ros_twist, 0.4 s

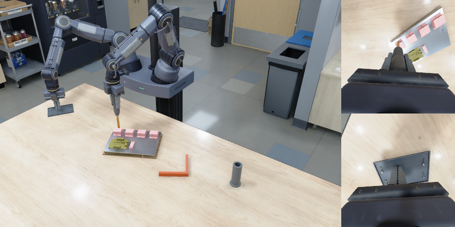R 513 -318 15, 0 0 -100, -75 66 0, 2. L 478 157 189, 1 -1 -100, 18 98 -1, 31. Base. Camera 1390 1195 1007, -67 -51 -54, -60 80 -2

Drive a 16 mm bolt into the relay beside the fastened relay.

right_twist: {linear: {x: -0.004, y: 0.023, z: 0.051}, angular: {x: 0.08, y: 0.06, z: -0.12}}
right_gripper: {position: 0.000}
left_twist: {linear: {x: -0.002, y: 0.000, z: -0.004}, angular: {x: 0.00, y: 0.00, z: 0.00}}
left_gripper: {position: 0.000}
cmd_vel: {linear: {x: 0.000, y: 0.000}, angular: {z: 0.000}}
